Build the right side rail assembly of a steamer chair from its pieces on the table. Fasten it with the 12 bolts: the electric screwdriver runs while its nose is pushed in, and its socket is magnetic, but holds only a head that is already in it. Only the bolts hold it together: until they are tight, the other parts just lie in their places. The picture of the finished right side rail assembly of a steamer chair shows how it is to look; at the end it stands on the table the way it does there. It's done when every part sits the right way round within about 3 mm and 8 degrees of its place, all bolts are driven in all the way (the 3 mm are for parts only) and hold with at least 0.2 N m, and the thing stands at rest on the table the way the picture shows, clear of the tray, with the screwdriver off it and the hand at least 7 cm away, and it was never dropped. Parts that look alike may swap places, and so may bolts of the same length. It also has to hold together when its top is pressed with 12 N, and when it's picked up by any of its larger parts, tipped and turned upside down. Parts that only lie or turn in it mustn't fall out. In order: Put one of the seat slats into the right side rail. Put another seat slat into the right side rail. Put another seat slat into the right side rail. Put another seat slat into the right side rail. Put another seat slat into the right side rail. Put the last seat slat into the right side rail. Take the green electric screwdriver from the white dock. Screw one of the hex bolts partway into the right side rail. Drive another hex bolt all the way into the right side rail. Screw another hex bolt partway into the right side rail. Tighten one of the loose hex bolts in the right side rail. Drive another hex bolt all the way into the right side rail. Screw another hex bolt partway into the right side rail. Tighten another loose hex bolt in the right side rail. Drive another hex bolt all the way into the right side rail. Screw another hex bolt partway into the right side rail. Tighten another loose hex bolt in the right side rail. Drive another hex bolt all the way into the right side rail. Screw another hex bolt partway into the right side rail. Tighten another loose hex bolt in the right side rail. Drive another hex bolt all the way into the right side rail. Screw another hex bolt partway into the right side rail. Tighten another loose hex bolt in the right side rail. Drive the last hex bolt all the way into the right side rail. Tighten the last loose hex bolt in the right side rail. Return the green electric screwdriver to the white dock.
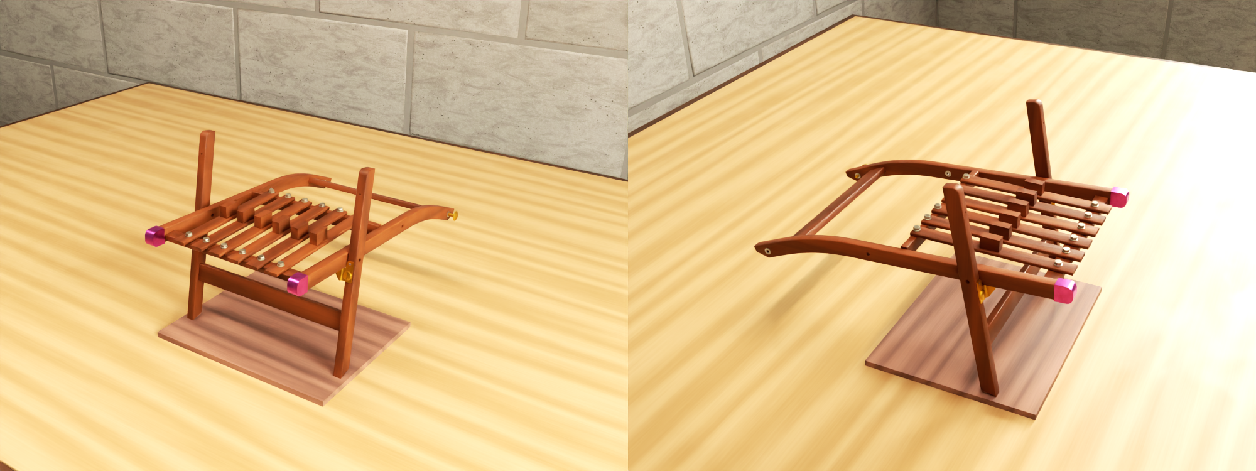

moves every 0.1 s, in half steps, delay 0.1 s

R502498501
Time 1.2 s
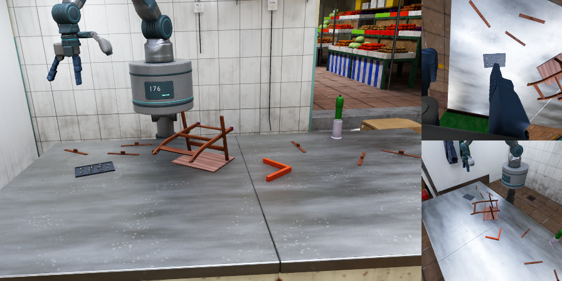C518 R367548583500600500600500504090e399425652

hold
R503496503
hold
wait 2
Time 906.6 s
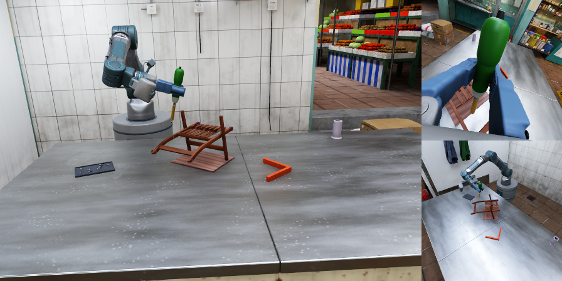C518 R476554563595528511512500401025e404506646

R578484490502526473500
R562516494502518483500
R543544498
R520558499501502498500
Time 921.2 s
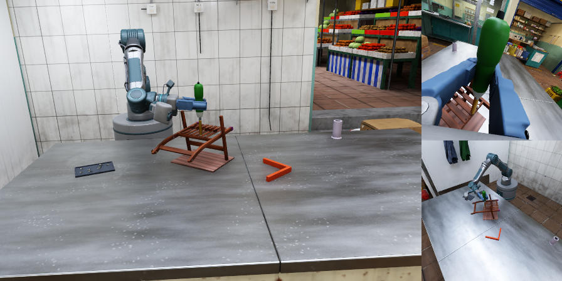C518 R493568561599509495495500400025e412511643

hold
hold
hold
hold
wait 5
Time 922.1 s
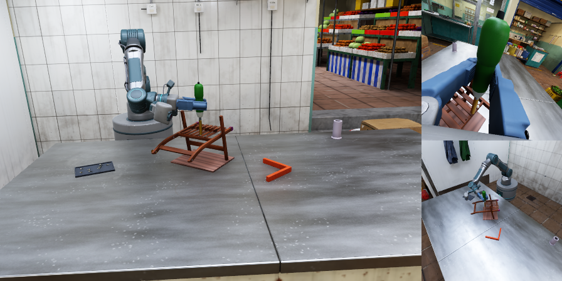C518 R493568561599509495495500400025e412511643

hold
hold
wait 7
R499500502
R499502502
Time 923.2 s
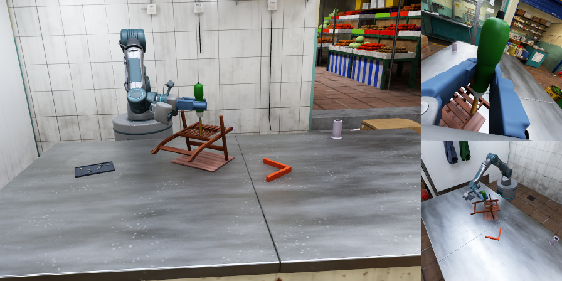C518 R493568561599510495495501400025e412511643

R499504502
R499506502
R499506502
R499506502
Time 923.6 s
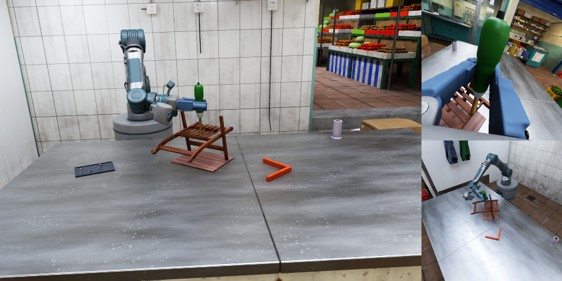C518 R493568561599510495495501400025e413511643

hold
hold
hold
R499506502
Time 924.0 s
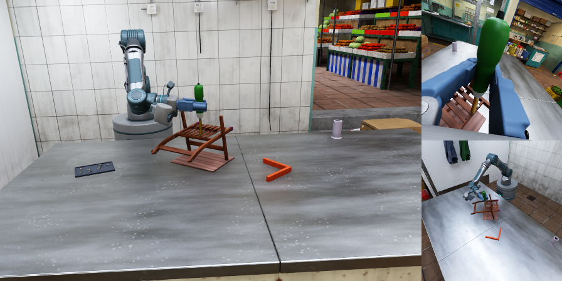C518 R493569561599510495495501400025e413511643

hold
hold
hold
hold
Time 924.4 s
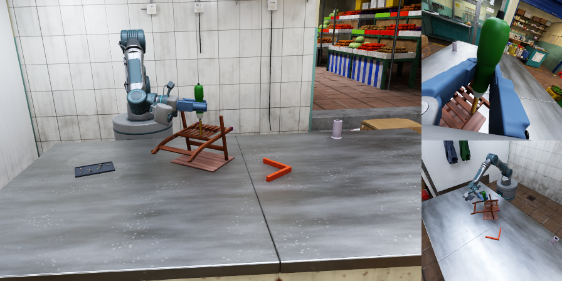C518 R493569561599510495495501400025e413511643

hold
hold
R499504504
hold
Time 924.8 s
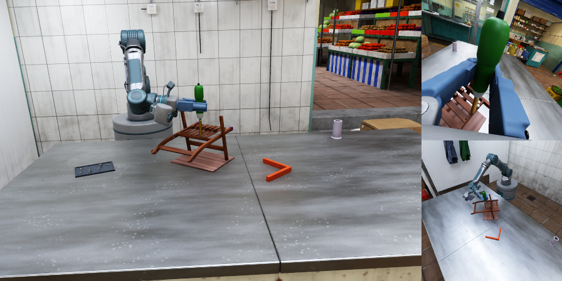C518 R493569561599510495495501400025e413511643

hold
R499504502
hold
hold
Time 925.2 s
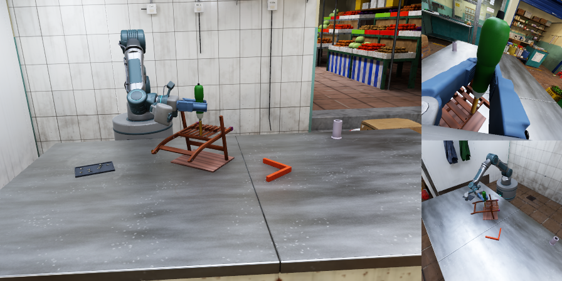C518 R493569561599510495495500400025e413511643

R497506503
hold
hold
R499504502
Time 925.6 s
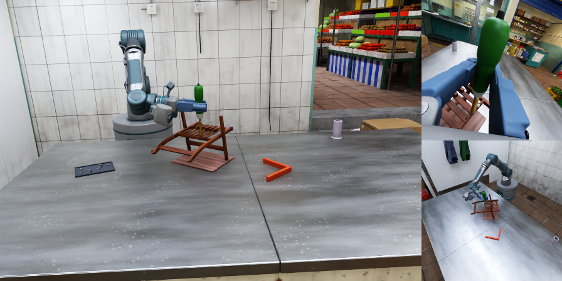C518 R493569561599509495495500400025e413511643

hold
hold
hold
hold
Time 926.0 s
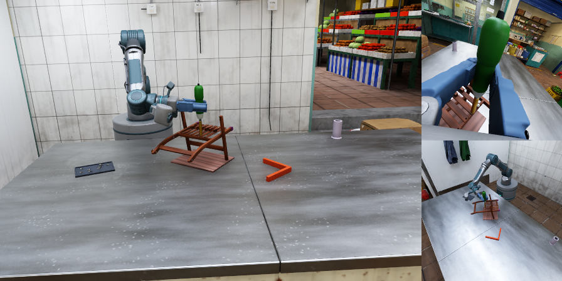C518 R493569561599509495495501400025e413511643

R499506502
hold
hold
hold
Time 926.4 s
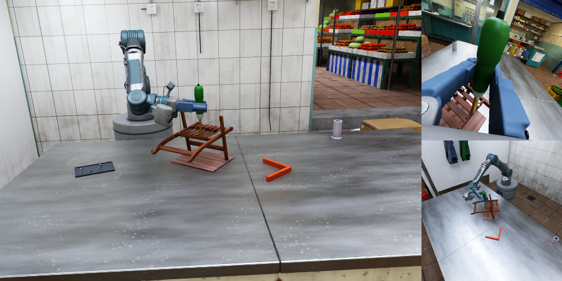C518 R493570561599509495495501400025e413512642

hold
hold
hold
hold
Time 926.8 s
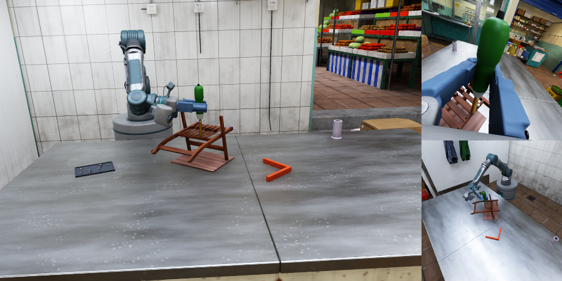C518 R493570561599510495495501400025e413512642

hold
hold
R499504502
hold
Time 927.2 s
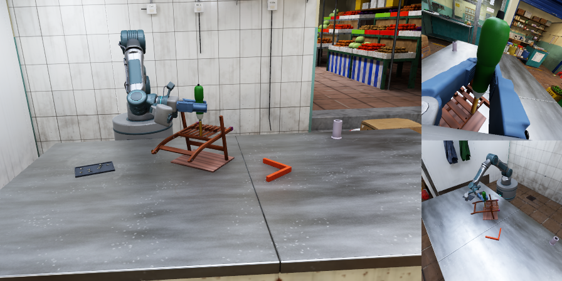C518 R493570561599510495495501400025e413512642

hold
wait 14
R499502502
R499500502
R499496502
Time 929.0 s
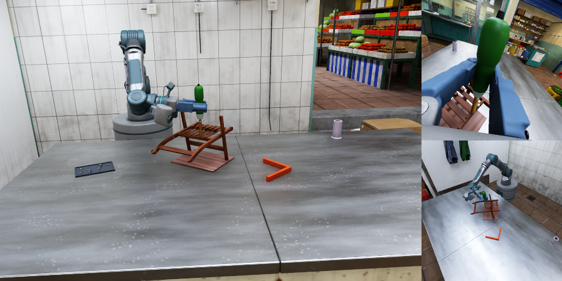C518 R493569561599510495495501400025e413512642

R499494502
R502498500503500503500
R506502492509500510500
R513506487516500515500
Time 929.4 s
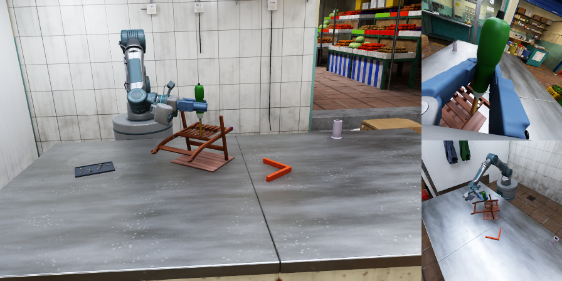C518 R494569560599513496495503400025e413511643

R514508482519502518500
R516510480521502520500
R518512479523502519500
R518514479523502521500
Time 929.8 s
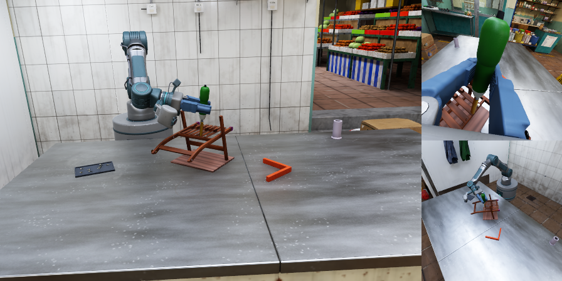C518 R498571556596527499494518402025e415514641

R518516479522502522500
R516514482519502518500
R513512485516502515500
R508506490510500508500
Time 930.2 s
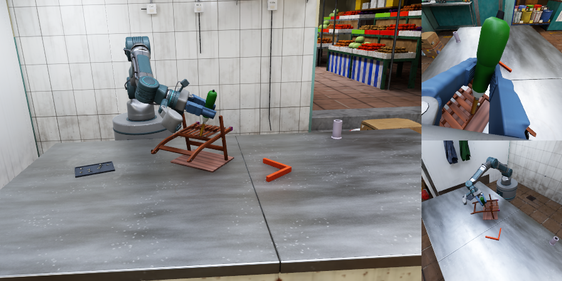C518 R501575552591540503489532406025e419520638

R505502497505500503500
R502496500
R502490500
R503484497
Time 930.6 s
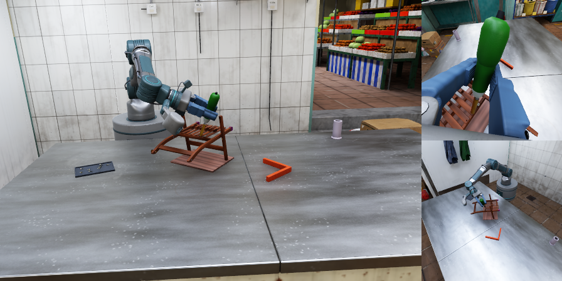C518 R502575551591542504489534407025e419522637

R505478495
R504476493
R506478490
R504484493
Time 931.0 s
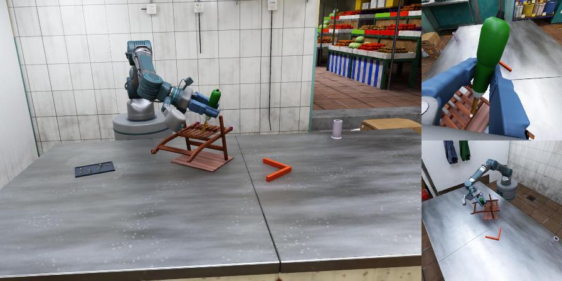C518 R504572549591542504489534406025e420523636

hold
R499494502
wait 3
R497494503
hold
hold
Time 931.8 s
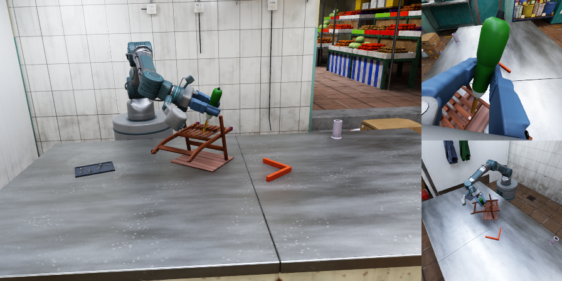C518 R504571548591542504489534406025e420524636

hold
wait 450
R497488503
R497470503
R485454499499502502500
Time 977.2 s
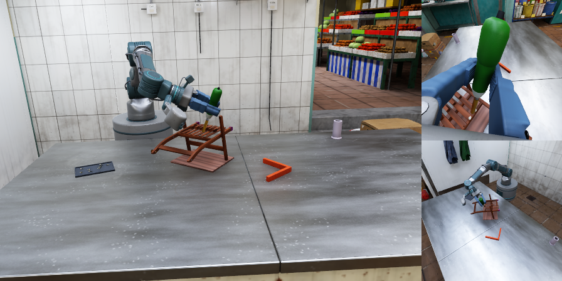C518 R504570548591542504489534406025e420524636

R460448495500504508500
R429460488499508515500
R403486482499512523500
R390512479501516529500
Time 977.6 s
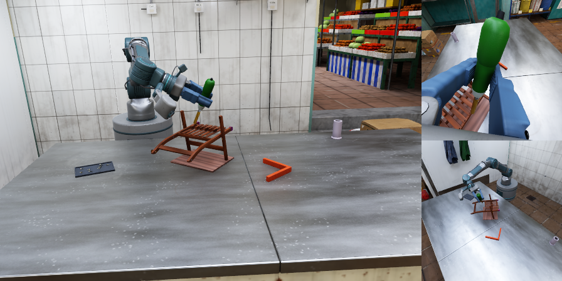C518 R492563546587550499481531407025e415517639

R388528479501516529500
R388534479501514529500
R390536477500514527500
R390536477500514525500
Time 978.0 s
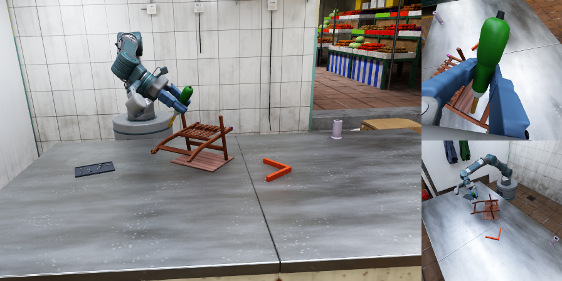C518 R470569541575565491466527410025e408513640

R392538478500512525500
R393538480502512524500
R394540478502512524500
R394540478501512522500
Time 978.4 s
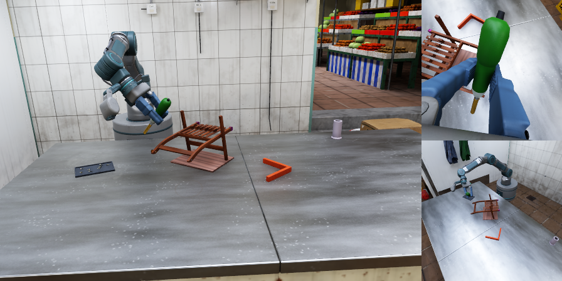C518 R448578536562577485454521414025e402513640

R394540478499512523500
R394542478499512523500
R394544478500512525500
R396546475502512524500
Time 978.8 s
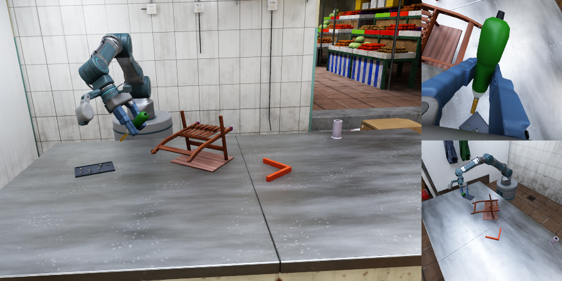C518 R429586532550584481446514417025e397514639

R398546475500512525500
R399552474500512525500
R406558475499510523500
R419566480500508518500
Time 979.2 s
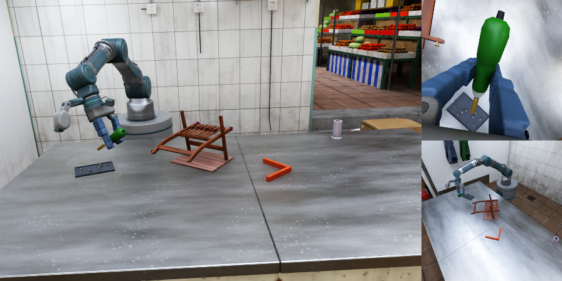C518 R406598526532592478437503422025e391522634

R442574491501504512500
R464572506
R477564516
R482548519
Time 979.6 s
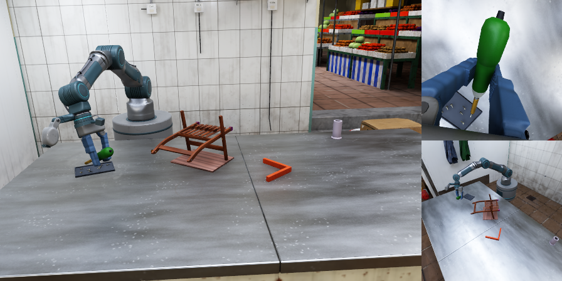C518 R397613525527594478435500424025e388526631

R484534518
R489520513
R494506508
R499498504
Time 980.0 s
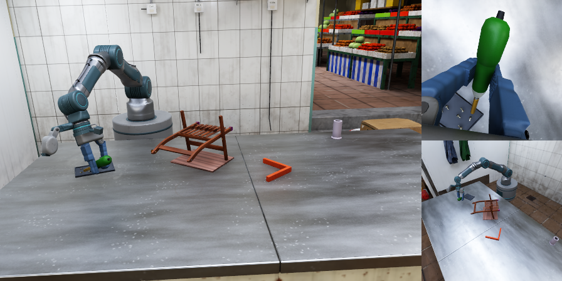C518 R394618527527594478435500424025e387526632

R501496504
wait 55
R499496504
R492496510
R485498514
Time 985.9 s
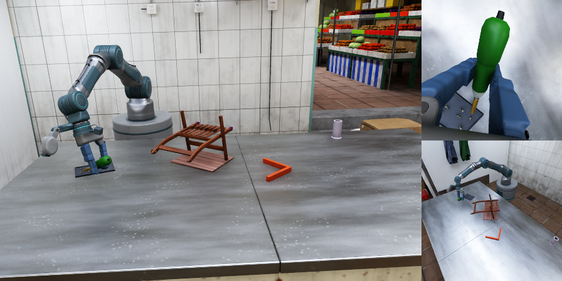C518 R394619528527594478436500424025e387525632

R482502519
R484506518
R487508515
R492508508
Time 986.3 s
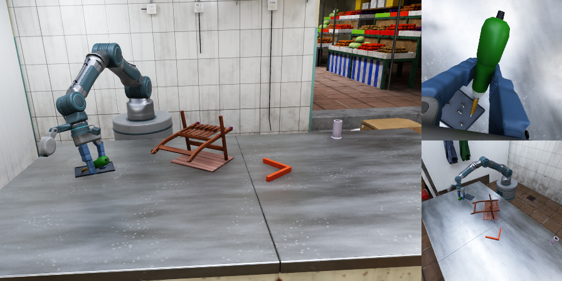C518 R391620531527594478435500424025e385524633

R497508505
R499504504
hold
R500496502
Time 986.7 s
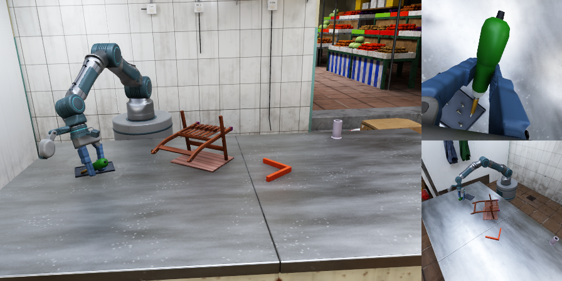C518 R390622531527594478435500424025e384524633

hold
hold
R501496504498500499500
hold
